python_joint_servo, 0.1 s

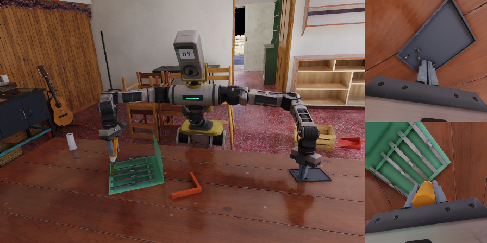R joints 99 54 -92 88 -85 88 124, 511 -293 905, 12 7 -99, 99 -1 12, 33. L joints 49 85 -58 83 -92 80 135, 370 553 775, 0 -1 -100, 66 75 -1, 2. Torso joints 300. Base. Camera 1347 304 1417, -89 -27 -37, -26 96 -6
right.servo_j([1.725, 0.945, -1.606, 1.532, -1.483, 1.530, 2.164])
right.gripper.move(0.033)
left.servo_j([0.849, 1.487, -1.018, 1.440, -1.599, 1.398, 2.357])
left.gripper.move(0.002)
torso.move(0.300)
base.move(0.000, 0.000, 0.000)

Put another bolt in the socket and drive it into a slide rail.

right.servo_j([1.744, 0.929, -1.646, 1.686, -1.624, 1.525, 2.320])
right.gripper.move(0.023)
left.gripper.move(0.000)
